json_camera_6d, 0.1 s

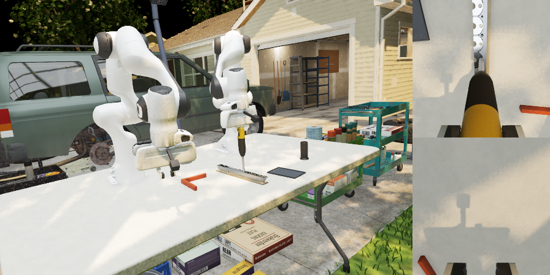R -129 121 961, 3 95 31, -92 15 -37, 24. L 157 -22 1311, 9 98 16, -79 17 -59, 33. Camera 447, -8 -98 -19
{"right": {"position": [-0.129, 0.121, 0.961], "rotation": [0.399, 0.271, -0.876, -0.916, 0.147, -0.372], "gripper": 0.024}, "left": {"position": [0.157, -0.022, 1.311], "rotation": [0.611, 0.072, -0.788, -0.786, 0.171, -0.594], "gripper": 0.033}}

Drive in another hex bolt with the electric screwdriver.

{"right": {"position": [-0.129, 0.121, 0.961], "rotation": [0.399, 0.272, -0.876, -0.916, 0.147, -0.372], "gripper": 0.024}, "left": {"position": [0.160, -0.016, 1.309], "rotation": [0.614, 0.098, -0.783, -0.786, 0.172, -0.594], "gripper": 0.000}}
